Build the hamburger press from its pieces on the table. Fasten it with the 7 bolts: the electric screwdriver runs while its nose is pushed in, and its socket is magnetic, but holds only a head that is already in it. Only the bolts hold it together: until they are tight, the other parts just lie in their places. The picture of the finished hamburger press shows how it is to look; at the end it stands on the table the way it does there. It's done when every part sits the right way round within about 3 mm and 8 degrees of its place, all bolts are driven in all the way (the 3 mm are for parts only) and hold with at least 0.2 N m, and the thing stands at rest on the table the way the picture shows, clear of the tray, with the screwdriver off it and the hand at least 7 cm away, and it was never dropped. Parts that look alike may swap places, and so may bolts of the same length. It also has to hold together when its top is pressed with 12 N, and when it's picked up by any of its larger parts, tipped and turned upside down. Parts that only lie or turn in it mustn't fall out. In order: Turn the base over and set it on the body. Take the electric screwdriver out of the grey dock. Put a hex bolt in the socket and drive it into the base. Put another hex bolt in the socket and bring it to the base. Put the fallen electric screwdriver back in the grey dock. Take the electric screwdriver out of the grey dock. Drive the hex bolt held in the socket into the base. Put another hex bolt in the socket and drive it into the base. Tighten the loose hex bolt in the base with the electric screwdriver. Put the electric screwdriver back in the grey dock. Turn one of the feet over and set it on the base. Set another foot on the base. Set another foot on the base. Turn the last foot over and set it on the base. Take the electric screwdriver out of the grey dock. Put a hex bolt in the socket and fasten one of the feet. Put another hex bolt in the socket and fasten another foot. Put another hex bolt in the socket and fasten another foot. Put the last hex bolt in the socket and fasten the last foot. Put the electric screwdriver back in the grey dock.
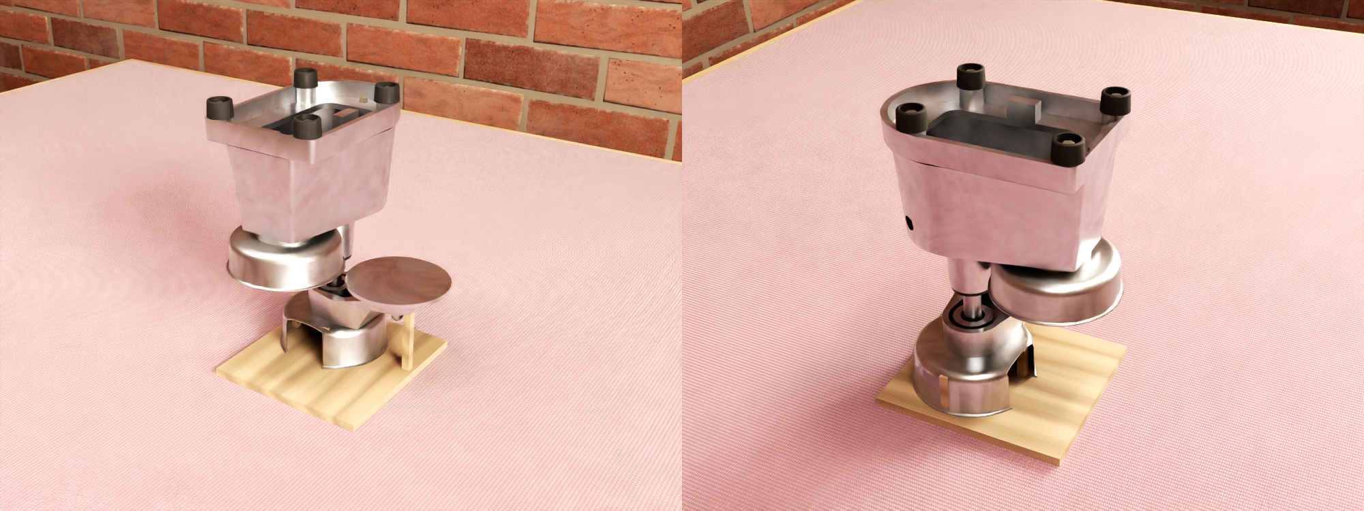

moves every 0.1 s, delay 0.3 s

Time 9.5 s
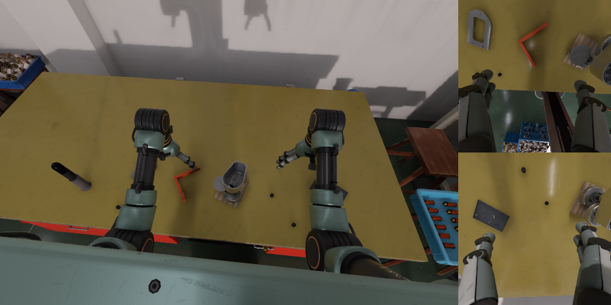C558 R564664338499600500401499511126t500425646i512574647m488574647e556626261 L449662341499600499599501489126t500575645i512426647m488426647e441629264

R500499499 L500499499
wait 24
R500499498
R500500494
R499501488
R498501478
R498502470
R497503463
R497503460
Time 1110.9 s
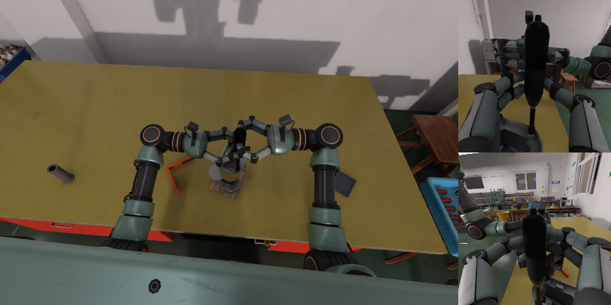C558 R503611328400499501501500600027t500479629i512522630m488522630e554629252 L504620330599500487487501401027t500522645i512478646m488478646e438630259

hold
hold
hold
Rt500513494
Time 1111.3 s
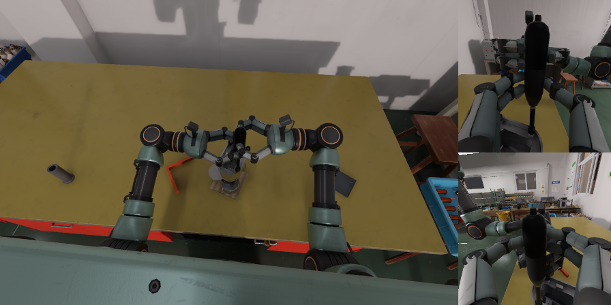C558 R503611328400499501501500600027t500479629i512522630m488522630e554629252 L504620330599500487487501401027t500522645i512478646m488478646e438630259

hold
hold
hold
hold
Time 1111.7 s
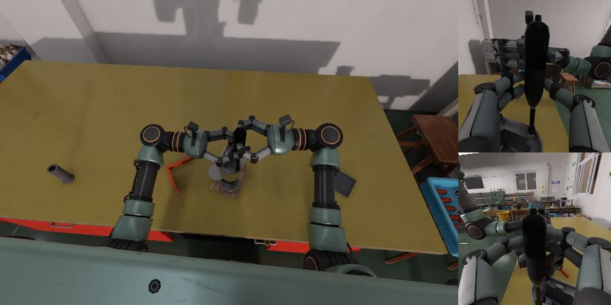C558 R503611328400499501501500600026t500479629i512522630m488522630e554629252 L504620330599500487487501401027t500522645i512478646m488478646e438630259

hold
hold
hold
hold
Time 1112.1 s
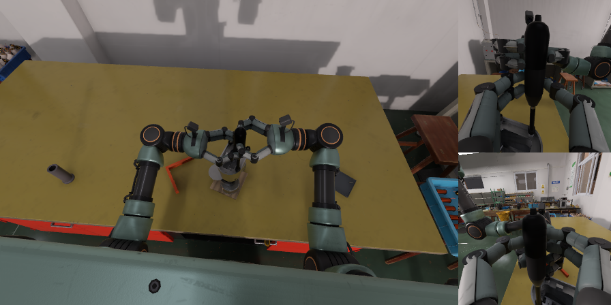C558 R503611328400499501501500600026t500479629i512522630m488522630e554629252 L504620330599500487487501401027t500522645i512478646m488478646e438630259

hold
hold
hold
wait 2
Ri500489496
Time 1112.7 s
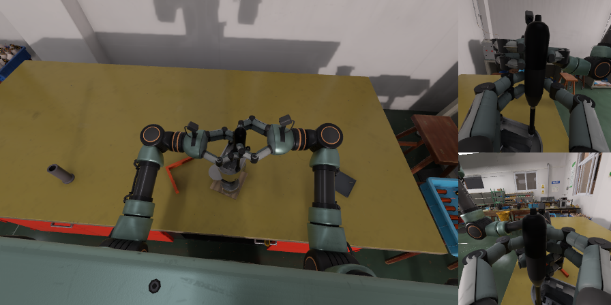C558 R503611328400499501501500600027t500479629i512522630m488522630e554629252 L504620330599500487487501401027t500522645i512478646m488478646e438630259

hold
Rt500509496i500492497m500492497 Li500520493
R501502499t500503499i500498499m500497499 L500498499
R503502499t500499500i500501500m500501500
R508502499t500498500i500502500m500502500 L501497499
R514503499t500500499i500500499m500500499 L500495499
R520502500501500499500t500499500i500501500m500501500 L499494499
R523503502503501498500t500500501i500500501m500499500 L499490498
R521506504505501497500i500499501m500499501 L500486496
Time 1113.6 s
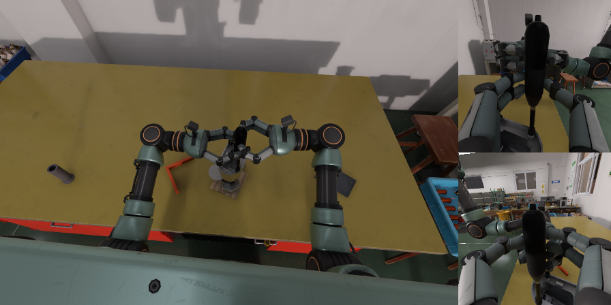C558 R506611328400499501501500600031t500476629i512524630m488524630e557629251 L504619330599501487487500401027t500522645i512478646m488478646e439630259

R518512506508502496500t500505500i500495500m500496500 L500486491
R515519510512503493500m500495500 L500488483
R514525514516503490500t500509500i500491500m500491500 L499490473500499499500
R515530517519503487500t500500499i500499500m500499500 L498493462500498499500
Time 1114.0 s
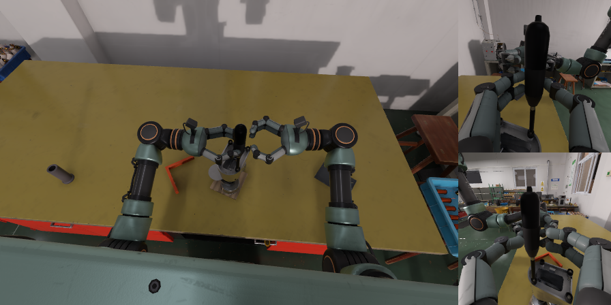C558 R514615330400503502502493600029t500477630i512523631m488523631e565629252 L503615328599501487487501401027t500522645i512478646m488478646e438631258

R517534518522502485500t500504497i500495498m500496498 L498497456
R520537518523501484500t500509494i500491495m500492495 L499502458500499500500
R523539518524499482500t500513493i500489494m500489494 L500507464500499500500
R526539517524498480500t500510495i500491496m500490496 L500513475
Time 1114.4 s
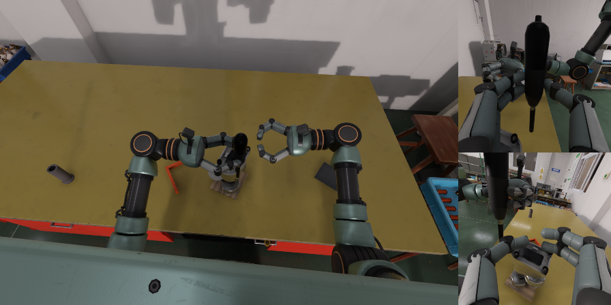C558 R521628337402519509503467595018t500482628i512517630m488518630e570627254 L503613315599500489489501401027t500522645i512478646m488478646e437632244

R527537514523496480500t500507498i500493498m500493498 L500517486
R529536513523494480500t500503501i500496501m500496501 L500522494
R532535511522492480500t500501503m500498502 L500523498m500517495
R535535509521490479500t500491506i500507505m500506505 L499521500
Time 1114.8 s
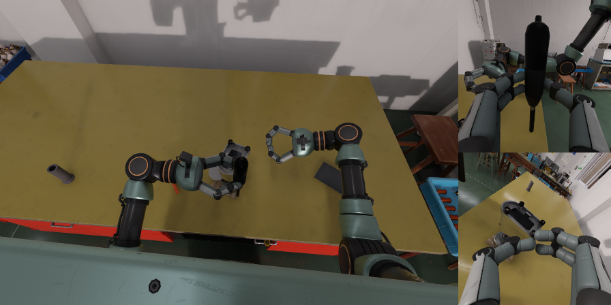C558 R532645345410540516487439579000t500495622i512506625m488507625e574626258 L503618304600501490490500400027t500522645i512478646m488478646e436631232

R535533508520489479500i500507504 L499517499
R536532506518488478500t500493504m500506503 L499512499m500517494
R537531503517486478500 L499507499
R539528502516484479500
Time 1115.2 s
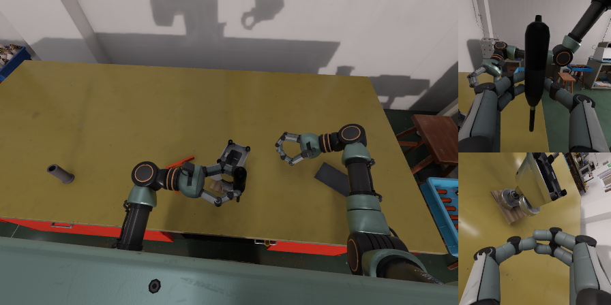C558 R546660350421559520459427554003t500490628i512509629m488509629e578624260 L503627304599500490490500401027t500522645i512478646m488478646e436631231

R542528501515482479500
R543526499513481479500
R544524497512480479500
R544521496510480480500
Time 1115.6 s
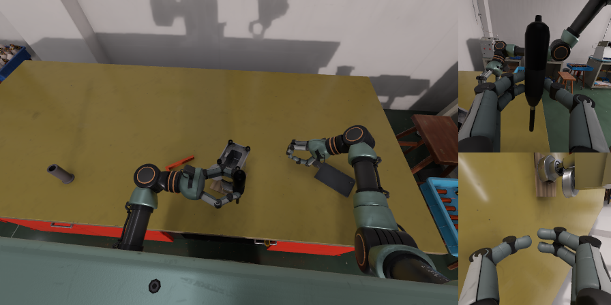C558 R563674351437576519429435525008t500487629i512512630m488512630e582621262 L503629304599500490490500401027t500522645i512478646m488478646e436631231

R545519494509478480500
R546517492507477480500
R545516490505476481500
R545515488504475482500
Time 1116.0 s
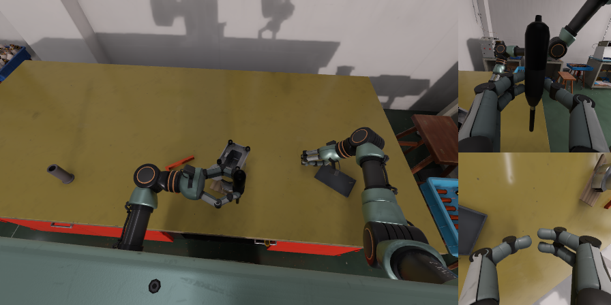C558 R583684350456588516410457492008t500487629i512512630m488512630e586619264 L503629304599501490490500401027t500522645i512478646m488478646e436631231

R544513488503474482500
R543511487501474483500
R544510485499474484500
R540507486498476486500
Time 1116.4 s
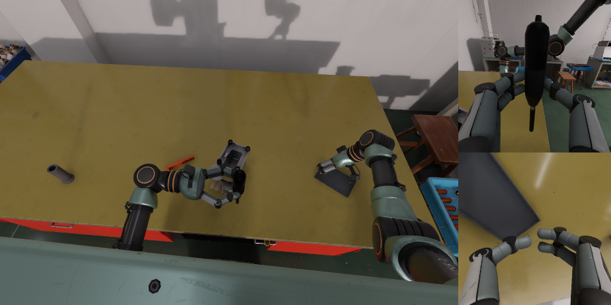C558 R602690346476597509411482458008t500487629i512512630m488512630e590616266 L502629304599501490490500401027t500522645i512478646m488478646e436631231

R535505489498479488500
R526502491498485491500 Lt500478491
R516500494498491494500
R507499497499495497500
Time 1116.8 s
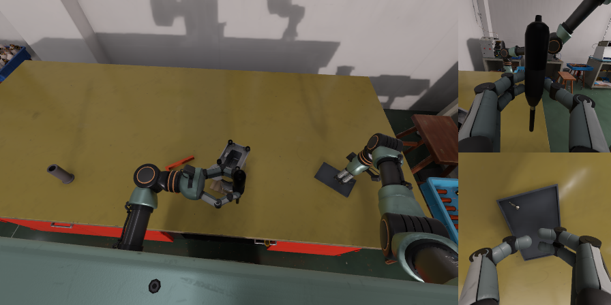C558 R619694341494600502428497430008t500487629i512512630m488512630e593614267 L502629304599501490490500401027t500522645i512478646m488478646e436631231

hold
hold
hold
hold
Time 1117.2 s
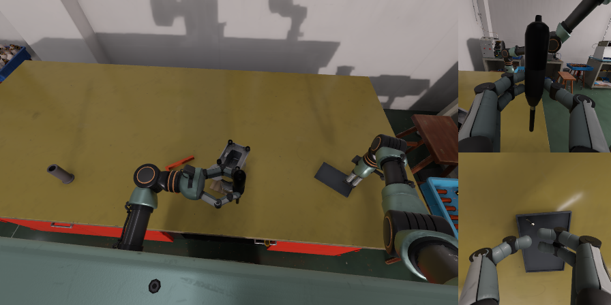C558 R624695339499600500435499424008t500487629i512512630m488512630e594613268 L502629304599501490490500401027t500522645i512478646m488478646e436631231

hold
hold
hold
hold
hold
hold
Li500520492
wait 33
R500500499
R501503498
R502507497500499499500
R502510497500497499500
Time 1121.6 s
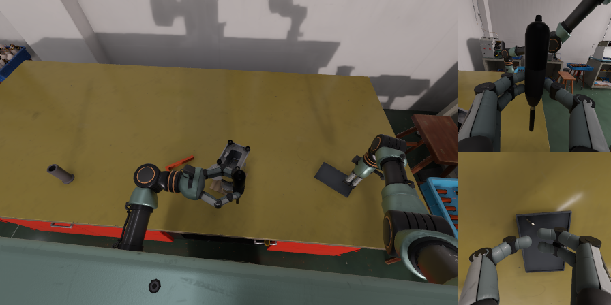C558 R624695339499600500435499424008t500487629i512512630m488512630e594613268 L502629304599501490490500401027t500522645i512478646m488478646e436631231

R502511497
R501510497
R500507498501499500500
R500504499
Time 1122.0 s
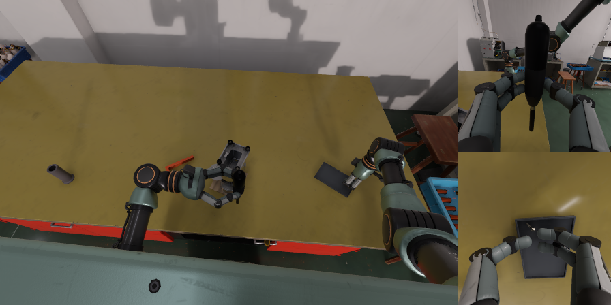C558 R625699339499600500437499423008t500487629i512512630m488512630e593612270 L502629304599501490490500401027t500522645i512478646m488478646e436631231

hold
hold
R499499499
hold
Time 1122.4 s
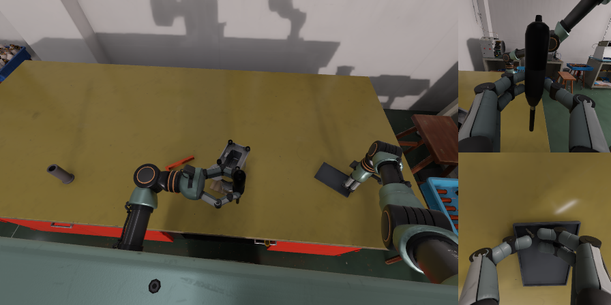C558 R626702338499600500438500422008t500487629i512512630m488512630e593612271 L502629304599501490490500401027t500522645i512478646m488478646e436631231

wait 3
R500500499
hold
R499500499t500504500i500497500m500497500
R499500499t500505500i500495500m500495500
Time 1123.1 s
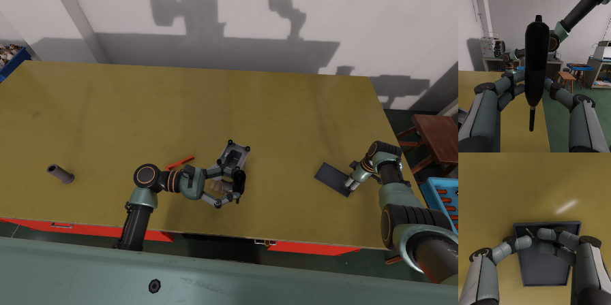C558 R626702338499600500437500422008t500487629i512512630m488512630e593611271 L502629304599501490490500401027t500522645i512478646m488478646e436631231

Rt500505500
R499500499t500504500i500496500m500495500
Rt500499500i500501500m500501500
Rt500500499i500499499m500500499 L500499499
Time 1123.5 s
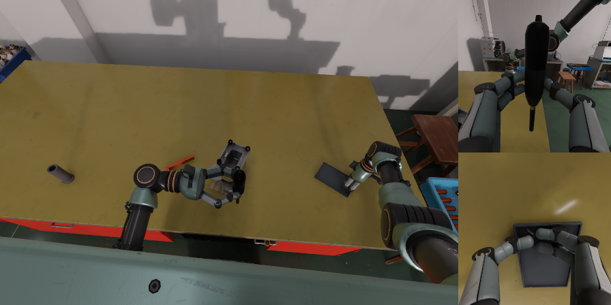C558 R626702339499600500437500422000t500491629i512508630m488508630e593611272 L503629304599501490490500401027t500522645i512478646m488478646e436631231

Rt500501498m500500499
Rt500501499
Ri500498500m500499500
R499500499t500501500m500499500
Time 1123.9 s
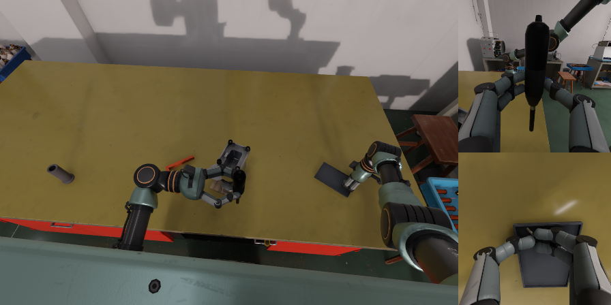C558 R626702339499600500437500422000t500492628i512508629m488507629e593611272 L503629304599501490490500401027t500522645i512478646m488478646e437631231

Rm500499500
Rt500502500i500499500m500498500
Rt500502499
Rt500503499i500498500
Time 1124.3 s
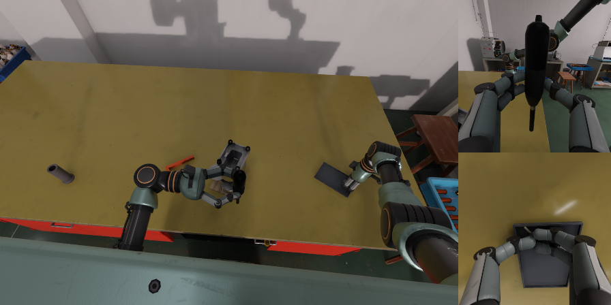C558 R626703339500600500437500422000t500493628i512506629m488506629e593611272 L503629304599501490490500401027t500522645i512478646m488478646e437631231

R499500498t500503499m500498499
hold
Ri500498499m500498499
Rt500502499
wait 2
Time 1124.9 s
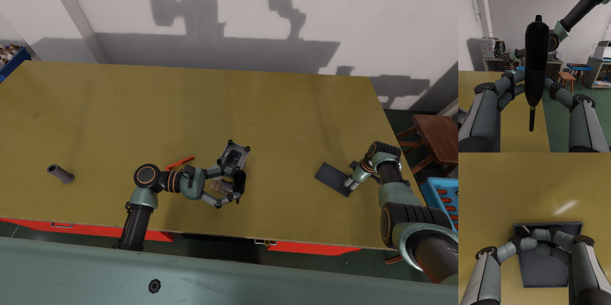C558 R626703339500600501437500422000t500495627i512505629m488504629e593611272 L503629304599501490490500401027t500522645i512478646m488478646e437631231

hold
Ri500498500
R500497499t500502500i500499500m500498500
R499494499
R497491500
R492490500i500498499
R485491499
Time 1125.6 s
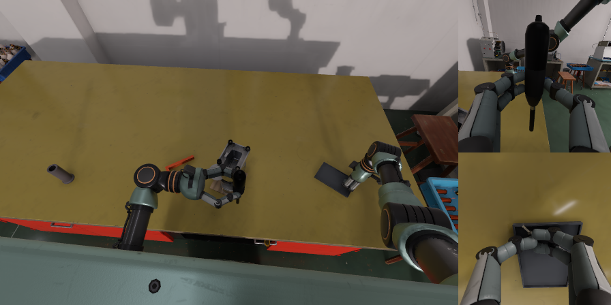C558 R625702338499600500437500422000t500495628i512504629m488504630e593611271 L503629304599501490490500401027t500522645i512478646m488478646e436631231

R482495499
R482499500i500498500
R486503501 L499499499
R492506500
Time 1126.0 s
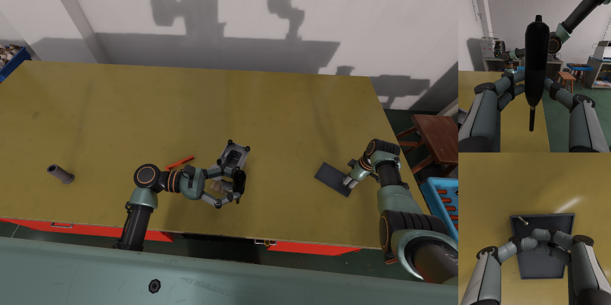C558 R621699339500600500438500422000t500495628i512504629m488504630e591615267 L503629304599501490490500401027t500522645i512478646m488478646e436631231

R497506499i500498499m500498499
R499505499
R499503499500500499500
hold
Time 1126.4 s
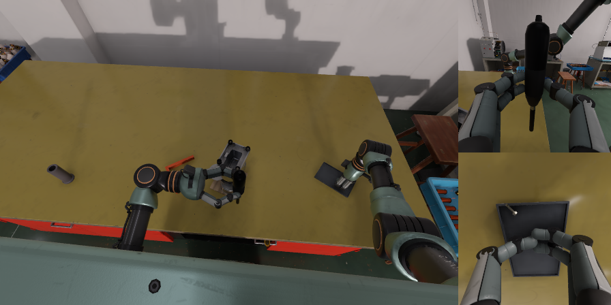C558 R617702339499600500437500422000t500495628i512504630m488504630e589615268 L503629304599501490490500401027t500522645i512478646m488478646e436631231

hold
hold
R500499499
hold
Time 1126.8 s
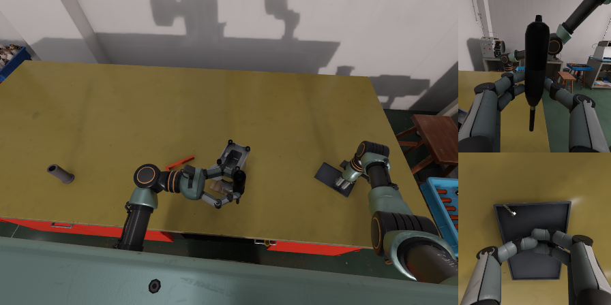C558 R617702339500600500437500422000t500495628i512504630m488504630e589615268 L503629304599501490490500401027t500522645i512478646m488478646e436631231

Rt500501500i500500499m500499500
Rt500496500i500504500m500504500
Rt500493501i500507501m500507501
Rt500492501i500507501m500508501
Ri500506501m500507501
Rt500496501i500505501m500505501
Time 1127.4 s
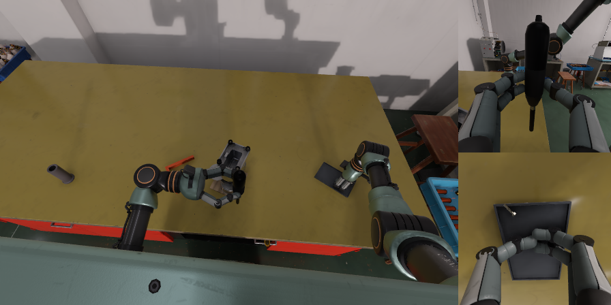C558 R617702339500600500437500422000t500492628i512507629m488506629e589615268 L503629304599501490490500401027t500522645i512478646m488478646e436631231

Rt500497501m500504501
Ri500503501
Rt500498501
hold
Ri500501501m500501501
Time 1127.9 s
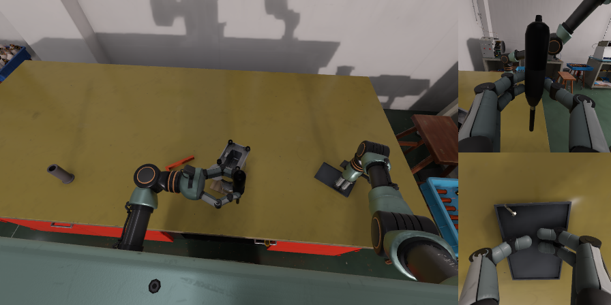C558 R617702339500600500437500422010t500486629i512513630m488513630e589615268 L503629304599501490490500401027t500522645i512478646m488478646e436631231

Rt500501500
Rt500503498i500498499m500498499
Rt500505498i500497499m500497499
Rt500504498
R499498499t500499501i500500501m500500501
R500495499
R500499499
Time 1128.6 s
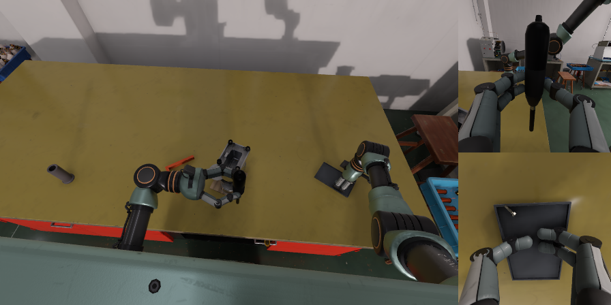C558 R617702339500600500437500422005t500490628i512511629m488511630e589615268 L503629304599501490490500401027t500522645i512478646m488478646e436631231

hold
hold
hold
hold
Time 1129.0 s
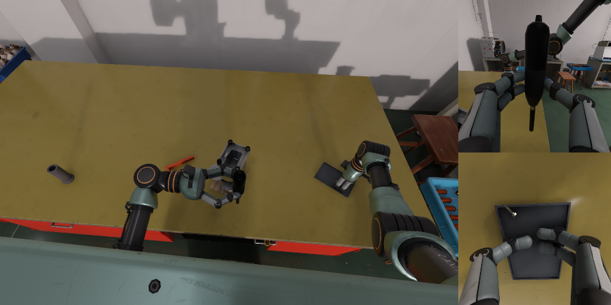C558 R617702339500600500437500422007t500487629i512512630m488512630e589615268 L503629304599501490490500401027t500522645i512478646m488478646e436631231

hold
hold
hold
Ri500501501
hold
hold
Rm500501501
hold
hold
hold
Ri500502501
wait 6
Rm500501501
Ri500501501
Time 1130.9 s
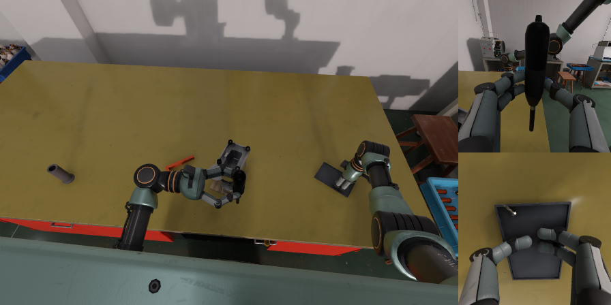C558 R617702339500600500437500422008t500487629i512512630m488512630e589615268 L503629304599501490490500401027t500522645i512478646m488478646e436631231

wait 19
Ri500500501
hold
hold
hold
hold
hold
hold
Ri500501501
hold
hold
hold
hold
hold
hold
hold
hold
hold
hold
hold
hold
Ri500501500
hold
Rm500501500
hold
hold
Ri500501501
hold
hold
hold
Rm500501501
hold
hold
hold
hold
hold
hold
hold
R499498499
R499496499t500499500
R500493499500502500500i500501501
R502491499500504500500t500498500i500501500m500501500
R505490499500509500500
R508491499500514500500t500498500i500502499m500502499
R511493500501519500500t500497500i500503499m500503499
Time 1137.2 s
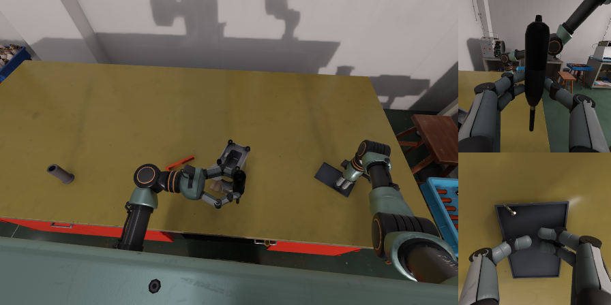C558 R618700339500600500435500424010t500486629i512513631m488513631e589616267 L503629304599501490490500401027t500522645i512478646m488478646e436631231

R514495500500523500500i500502500m500502500
R515497498500525500500t500496500i500504500m500504500
R515497498500525500500t500498500i500502500m500502500
R514498497500524500500t500496500i500504500m500504500
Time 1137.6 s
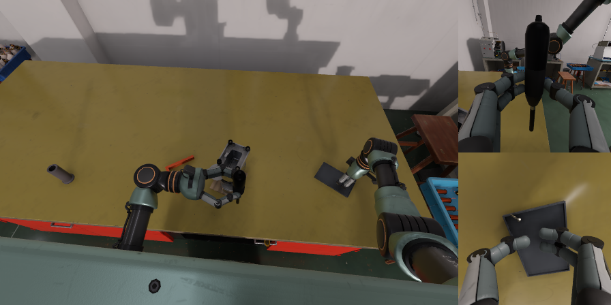C558 R622698339500600500418500442015t500483629i512515630m488515630e592614268 L503629304599501490490500401027t500522645i512478646m488478646e436631231

R512499498500522500500t500498500i500502500m500502500
R509500498500518500500t500497500i500503500m500503500
R507501499500513500500
R504502498500507500500
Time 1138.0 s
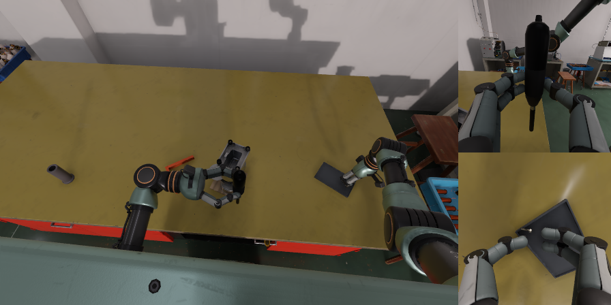C558 R628698338499600500404499474022t500480629i512519631m488519631e594611270 L503629304599501490490500401027t500522645i512478646m488478646e436631231

R502502499m500501500
hold
hold
hold
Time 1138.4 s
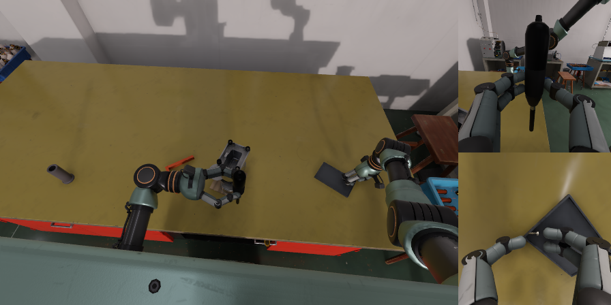C558 R631699338499600500401499486025t500478629i512520631m488520631e595609272 L503629304599501490490500401027t500522645i512478646m488478646e436631231

hold
hold
hold
hold
hold
Lt500479491
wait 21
Li500520492
hold
hold
Lm500517494
hold
hold
hold
hold
hold
R499499499
R499500499
R499501499
R498502499
R497502499
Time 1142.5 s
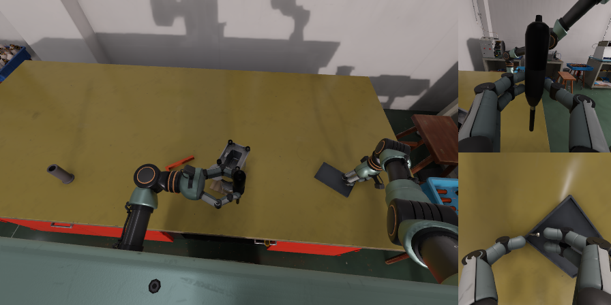C558 R631699338499600500401499486026t500478629i512521631m488521631e595609273 L503629304599501490490500401027t500522645i512478646m488478646e436631231

R496501499
R496499498
R495498497
R494498497
